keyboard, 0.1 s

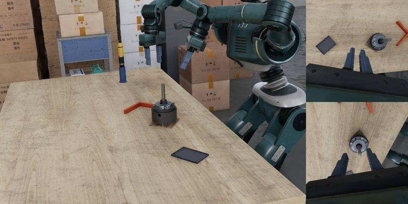R -18 389 1674, 1 100 -2, 77 0 64, 48. L 97 368 1485, -43 90 1, 2 0 100, 14. Base. Camera 660, -2 32 95, 100 6 0

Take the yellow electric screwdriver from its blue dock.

B 3 -16 0.0
